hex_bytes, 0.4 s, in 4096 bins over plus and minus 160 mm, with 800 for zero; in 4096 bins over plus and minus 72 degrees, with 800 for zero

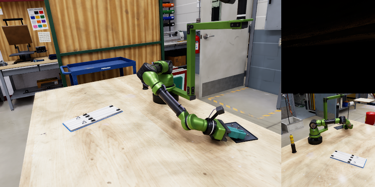R 373 451 684, 94 33 -1, 1 0 100, 7. Camera 473, -3 33 94, 100 8 0

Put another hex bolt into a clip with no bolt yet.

7B18007E5800800800FF6
